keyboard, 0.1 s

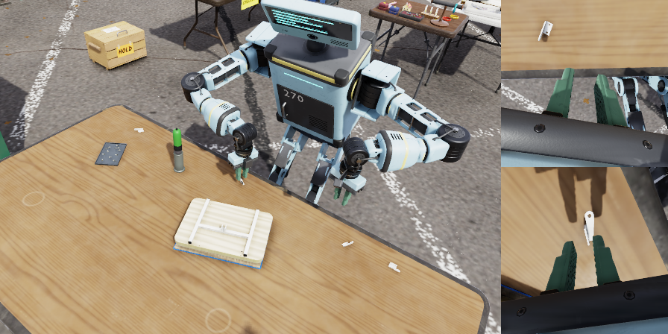R 38 1049 1160, 0 100 0, 83 0 56, 21. L 380 931 939, 1 100 0, -64 0 77, 26. Base. Camera 1094, 5 65 76, 100 -7 0

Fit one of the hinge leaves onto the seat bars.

R> d1 f7 w1 x8
